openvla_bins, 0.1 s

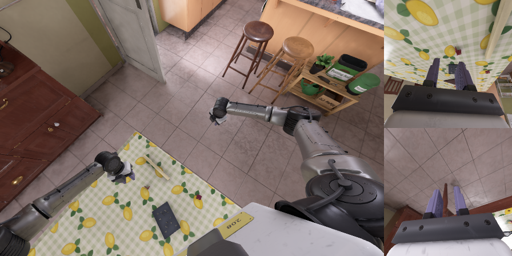R 148 -45 855, 0 36 93, 54 79 -30, 26. L -325 254 702, 16 66 73, 92 -36 13, 35. Base. Camera 873, 0 -36 -93

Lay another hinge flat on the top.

128 128 128 128 128 128 71 133 133 131 113 132 112 95 128 128 128
